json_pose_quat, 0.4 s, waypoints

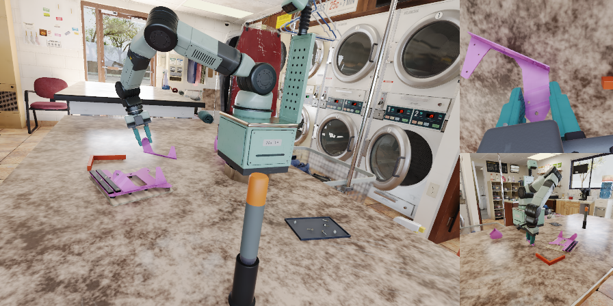R 375 -251 78, -29 11 -95, 96 5 -29, 32. Camera 500 835 371, -42 -86 -28, -91 41 10
{"arm": {"position": [0.375, -0.251, 0.078], "rotation": [0.143, -0.687, -0.709, 0.063], "gripper": 0.032}}

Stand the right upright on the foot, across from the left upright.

{"arm": {"position": [0.409, -0.227, 0.086], "rotation": [0.057, -0.631, -0.728, 0.260], "gripper": 0.027}}
